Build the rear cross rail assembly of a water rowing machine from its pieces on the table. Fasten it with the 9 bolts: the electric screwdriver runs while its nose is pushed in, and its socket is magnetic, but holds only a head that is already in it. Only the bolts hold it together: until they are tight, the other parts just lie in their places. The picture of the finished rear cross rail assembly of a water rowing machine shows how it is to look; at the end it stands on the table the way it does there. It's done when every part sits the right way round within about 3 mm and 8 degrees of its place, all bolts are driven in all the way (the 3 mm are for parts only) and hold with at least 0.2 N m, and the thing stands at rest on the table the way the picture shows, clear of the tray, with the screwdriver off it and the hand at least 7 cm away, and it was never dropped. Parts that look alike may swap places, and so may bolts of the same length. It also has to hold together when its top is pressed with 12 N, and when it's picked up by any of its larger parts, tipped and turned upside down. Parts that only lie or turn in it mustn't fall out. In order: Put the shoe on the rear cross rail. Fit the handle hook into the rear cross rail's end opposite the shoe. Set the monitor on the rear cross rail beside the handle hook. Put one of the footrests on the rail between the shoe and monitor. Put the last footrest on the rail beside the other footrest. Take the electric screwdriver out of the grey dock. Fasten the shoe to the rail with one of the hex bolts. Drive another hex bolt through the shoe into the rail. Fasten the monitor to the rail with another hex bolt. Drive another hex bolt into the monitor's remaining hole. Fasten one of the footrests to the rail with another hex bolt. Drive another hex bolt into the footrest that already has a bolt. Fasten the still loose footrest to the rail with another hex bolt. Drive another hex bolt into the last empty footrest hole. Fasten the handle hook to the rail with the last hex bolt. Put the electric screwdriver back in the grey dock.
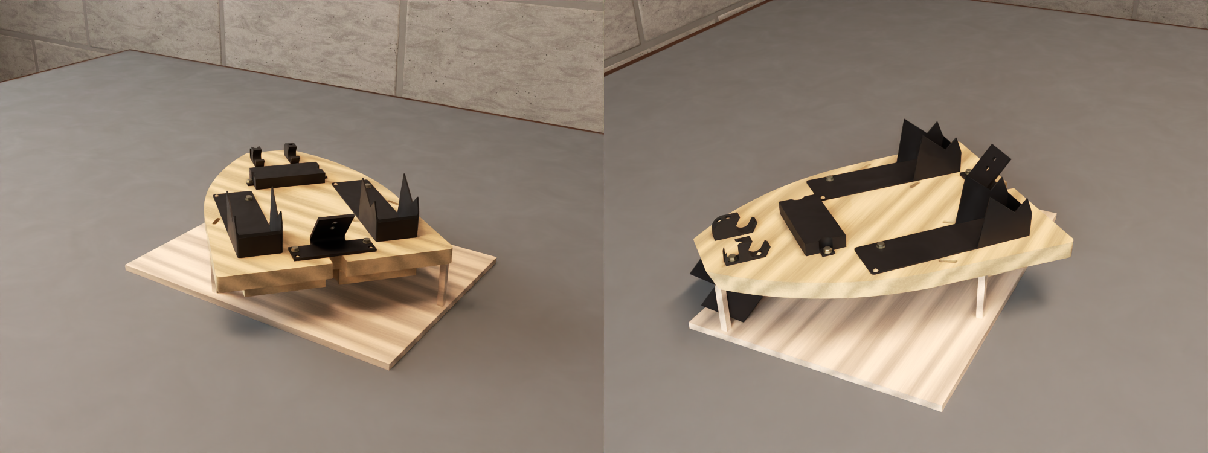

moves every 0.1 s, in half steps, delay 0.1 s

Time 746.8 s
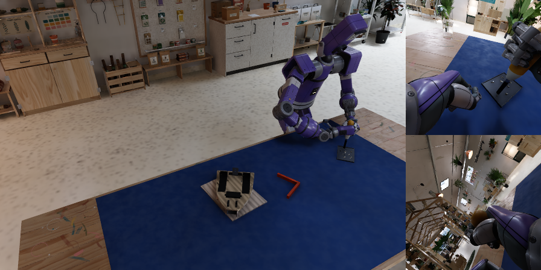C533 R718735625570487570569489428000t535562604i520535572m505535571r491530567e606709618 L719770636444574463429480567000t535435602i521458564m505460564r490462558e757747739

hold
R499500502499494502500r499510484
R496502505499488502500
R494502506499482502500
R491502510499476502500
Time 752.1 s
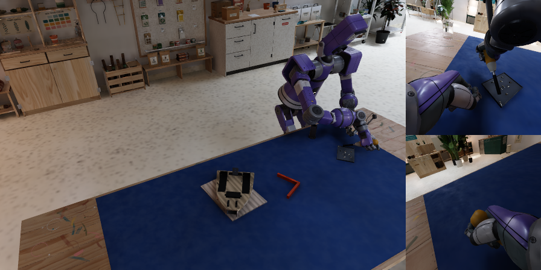C533 R743767593565575490459524412000t535563603i520535572m505534571r491530566e649714612 L719770636444574463429480567000t535435602i521458564m505460564r490462558e757747739

R497516501499502504500e501518511
R499510502
R499504502
hold
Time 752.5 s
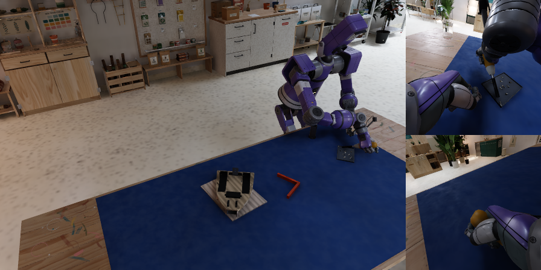C533 R742771592563577488456522413000t535563603i520535572m505534571r491530566e650717614 L719770636444574463429480567000t535435602i521458564m505460564r490462558e757747739

hold
Rt498511493
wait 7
Rm500507483r498511487
Rt499511493
hold
Rr499511488
hold
hold
Rm501507483
hold
hold
hold
hold
Rr500511488
hold
hold
hold
Rt498511493
hold
hold
hold
Rm500507483
hold
hold
Rr499511487
hold
hold
R496500505
R495500509
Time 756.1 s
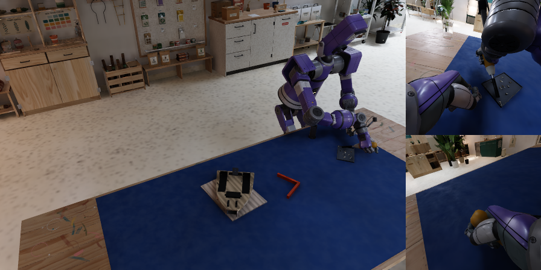C533 R742771593562577488456522413000t535563603i520535572m505534571r491530566e650717614 L719770636444574463429480567000t535435602i521458564m505460564r490462558e757747739

R492500510
R493500508
R494500506
R494500504
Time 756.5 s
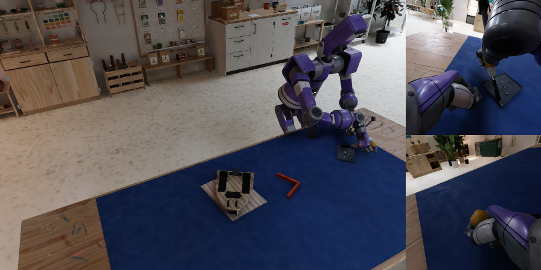C533 R741771594562577488456522413000t535563603i520535572m505534571r491530566e649718614 L719770636444574463429480567000t535435602i521458564m505460564r490462558e757747739

R495500503
R497500503
R500500506501498496500
R502500507506496494500
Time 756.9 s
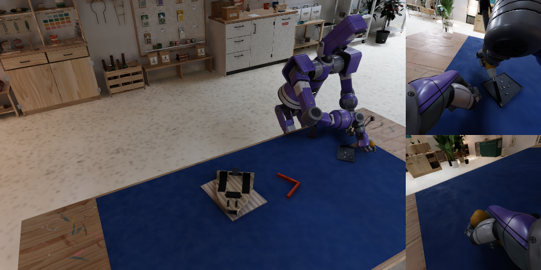C533 R740771595562577488456522413000t535563603i520535572m505534571r491530566e648718614 L719770636444574463429480567000t535435602i521458564m505460564r490462558e757747739

R503500509513492487500t499511493
R504498512519488481500
R504494514522484478500i502507481
R504492514525484476500
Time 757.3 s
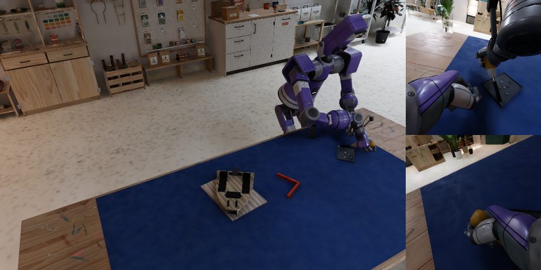C533 R741771597569572502465535413000t535563604i520535572m505534571r491530566e644718614 L719770636444574463429480567000t535435602i521458564m505460564r490462558e757747739

R503490516525484475500m500508484
R504490514525484475500e459492497
R504490514525482475500r498511488
R504490514525482475500
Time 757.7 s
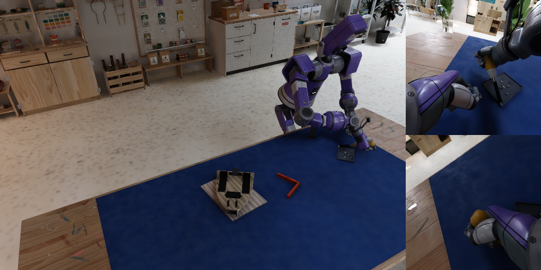C533 R742769601578558523483555418000t536563603i520535572m505534571r491530566e636716613 L719771636444574463429480567000t535435602i521458564m505460564r490462558e757748739

R502490513527484475500
R501490511527484475500r499511488e478484497
R499488510525484475500m501508484
R497486510525484475500t498511493
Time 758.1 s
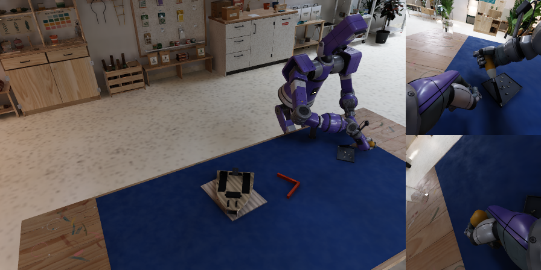C533 R743766604581539543504571430000t536563603i520535572m505534571r491530566e631714612 L719770636444574463429480567000t535435602i521458564m505460564r490462558e757747739

R497488510525484476500
R498490508525486476500
R496490507525486475500
R495488509527484475500
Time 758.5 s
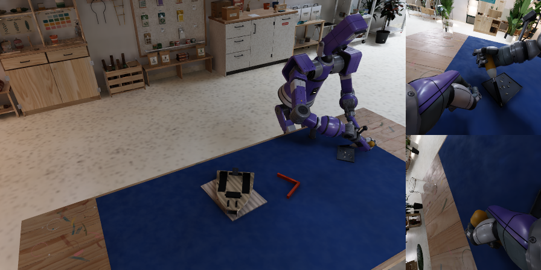C533 R743762606580517558523581445000t535563603i520535572m506534571r491530566e629712612 L719770636444574463429480567000t535435602i521458564m505460564r490462558e757747739

R495486509527482475500
R495486509525484475500
R493486508525484475500r500511488
R493486508525484475500
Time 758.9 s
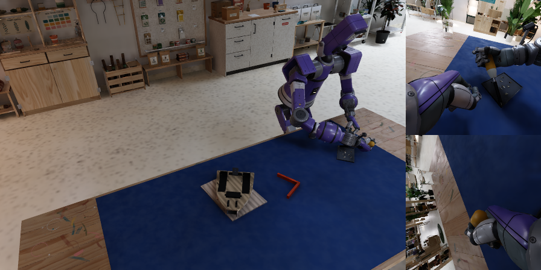C533 R741758608571489570544584468000t535563603i520535572m506534571r491530566e632723618 L719770636444574463429480567000t535435602i521458564m505460564r490462558e757747739

R492486506526484473500
R492488506527484475500
R492490506526482477500
R492490504525484476500
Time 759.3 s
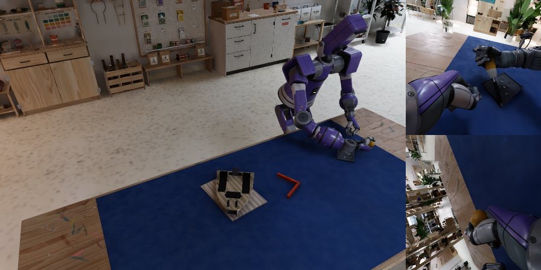C533 R739754609560468573558580487000t535563603i520535572m506534571r491530566e637727621 L719770636444574463429480567000t535435602i521458564m505460564r490462558e757747739

R493492502519488481500r499511488
R496492501513492487500m500508484
R500492500507496492500
R503488497
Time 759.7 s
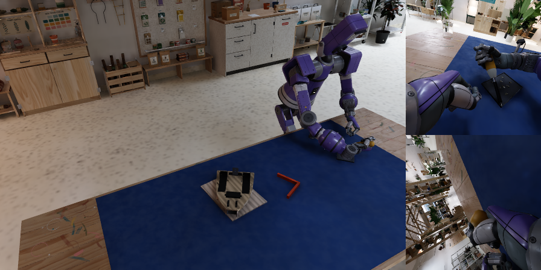C533 R738752609549453573567574502000t535563603i520535572m506534571r491530566e646728622 L719770636444574463429480567000t535435602i521458564m505460564r490462558e757747739

R506484494
R510480489
R511478487
R511478487
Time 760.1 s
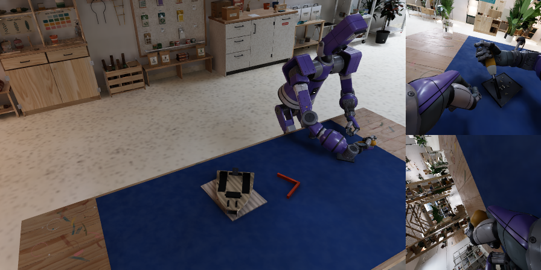C533 R739749607549451573569573503000t535563603i520535572m505534571r491530566e648728622 L719770636444574463429480567000t535435602i521458564m505460564r490462558e757747739

hold
hold
Ri501507482
R500498500
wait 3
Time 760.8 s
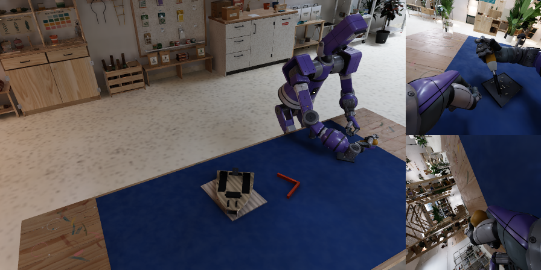C533 R740746606549451572569573503000t535563603i519535572m505534571r491530566e649726621 L719770636444574463429480567000t535435602i521458564m505460564r490462558e757747739

hold
hold
Ri502507482
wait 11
Rr498511489
hold
hold
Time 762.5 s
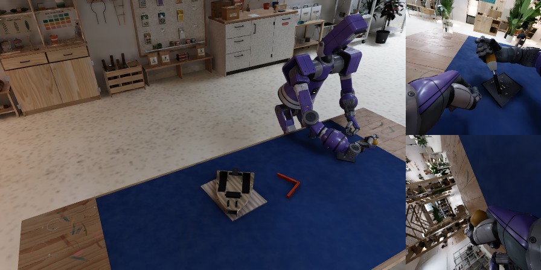C533 R740746606549451572569573503000t535563603i520535572m505534571r491530566e649726621 L719770636444574463429480567000t535435602i521458564m505460564r490462558e757747739

Rr499511488
Rt499511493
hold
hold
Rm500508485
Rr500511488
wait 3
Ri502507482
hold
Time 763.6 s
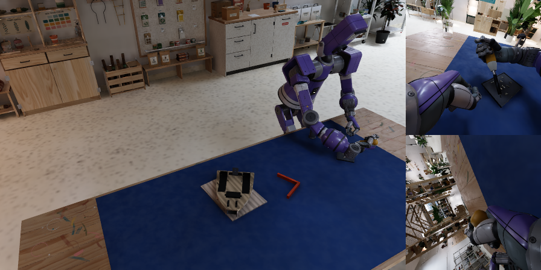C533 R740746606549451572569573503000t536563603i520535572m505535571r491530566e649726621 L719770636444574463429480567000t535435602i521458564m505460564r490462558e757747739

hold
hold
hold
Rm501508484
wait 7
Rm500507484
Rt498511492r499510487
hold
hold
R502498501497500501500t498511493
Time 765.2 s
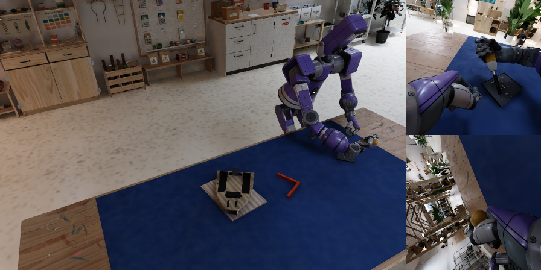C533 R740746606549451572569573503000t536564603i520535572m505535571r491530566e649726621 L719770636444574463429480567000t535435602i521458564m505460564r490462558e757747739

R499492497497502501500
R492482491495506503500
R476476475491518503500e435494491
R462474460484530505500
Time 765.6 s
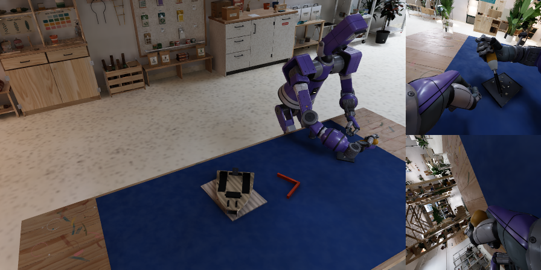C533 R739745605550453572568573500000t535564603i520535572m505535571r491530566e647726620 L719770636444574463429480567000t535435602i521458564m505460564r490462558e757747739

R445476450479542508500r499511488 L493496496499502502500
R434474445474550508500t498510494 L483492488497504503500
R426474444475550506500e380478520 L468484477496506507500
R421472440473552506500 L453478464494510511500
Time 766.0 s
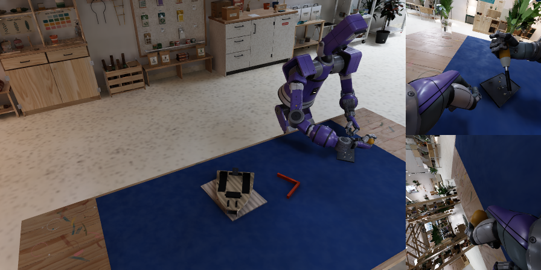C533 R730740595570465562562573472000t535564603i520535572m505535571r491530566e625724621 L717770635443573463430480568000t535435602i521458564m505460564r490462558e757748738

R414470442475552505500 L440472453491514516500
R410470447479548501500 L431468446490516518500
R404472452480548498500e414476543 L425466446490518518500e478512434
R405474456480544496500 L421464451491518516500
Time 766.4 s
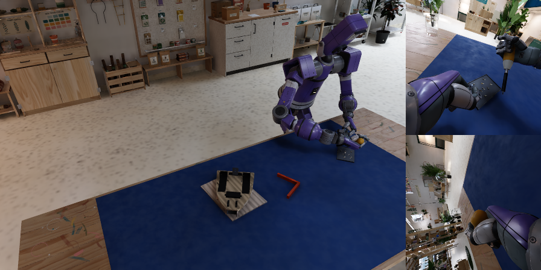C533 R713735582590476537543567439000t535563603i520535572m505535571r491530566e603719627 L705764626433565464438478575000t535435602i521458564m505460564r490462558e752751728

R404472458481542494500 L418462454489520513500
R402470459482542492500e454516569 L414460455491522514500
R404474464484540491500 L414460459492522512500
R402478466482538490500 L415460464492524510500e477494429
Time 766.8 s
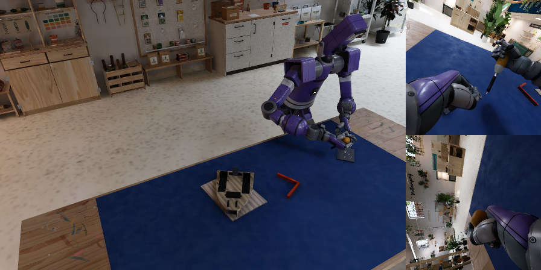C533 R693729572596475512524555420000t535563603i520535572m505535571r491530566e590718639 L687756616422555471453477585000t535435602i521458564m505460564r490462558e746752714

R403480468482536490500 L415462470494526506500
R399482473480538489500 L413464471494526504500
R399482480481536487500t498511493m500507483 L409468475496528499500
R394484482479536487500 L404472473498532493500e474466407
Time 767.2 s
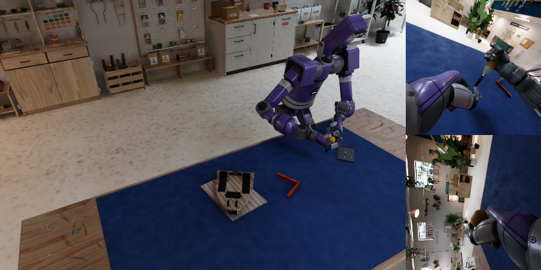C533 R673724564595469490504543410000t535563603i520535572m505535571r491530566e587726654 L669748609415550484470479593000t535435602i521458564m505460564r490462558e740750699

R397484485477534486500 L419482465497532482500e496446391
R397486487477534486500 L442492452497526472500e510426381
R396488489475532487500 L472500451497518472500e514424399
R396490489473532487500 L493502458497508476500e515436427
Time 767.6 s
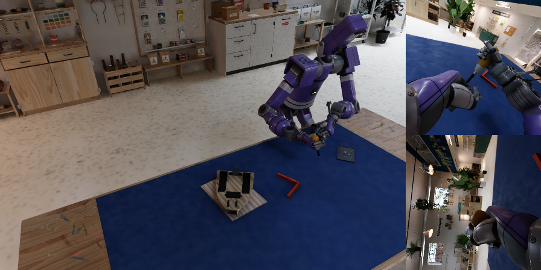C533 R651720560586458473484528405000t536563603i520535572m505535571r491530566e596739669 L652744602420559501489483598000t535435602i521458564m505460564r490462558e738740677

R395490493468530488500 L503502472499502485500
R395492499464530488500
R399494507458526493500e592530463
R406496516453522497500 L502500501
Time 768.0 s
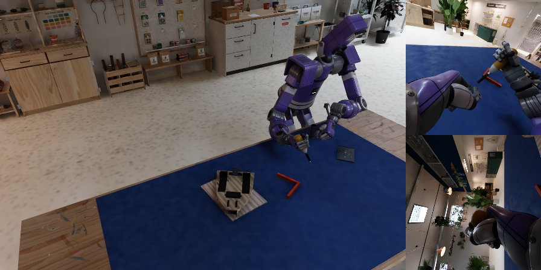C533 R628717559576445466464509407000t536564603i520535572m505534571r491530566e612749671 L652745596427568504491485598000t535435602i521458564m505460564r490462558e739731667

R427496524450510505500i502508483e541498433
R453494535449496515500e507484433
R481488544456480526500
R507484549468468534500m501508484
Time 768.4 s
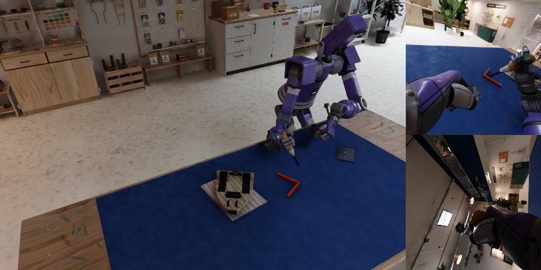C533 R611716564575437479457477413000t536564603i520535572m505534571r491530566e621749659 L652745596427568503490485598000t535435602i521458564m505460564r490462558e739731667

R522480549483460539500
R531476546495454541500
R533472540505452537500
R536472537512452535500t498510493
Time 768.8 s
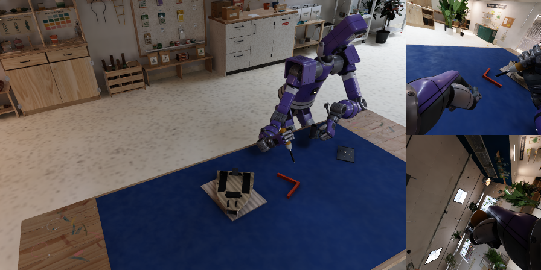C533 R614713575590457508488457410000t536564603i520535571m506534570r491531566e610744656 L652745596427568503490485598000t535435602i521458564m505460564r490462558e740731667

R541472535518452535500
R544472533520454534500m500509485
R544476531521456532500
R543480531522460530500m500509486
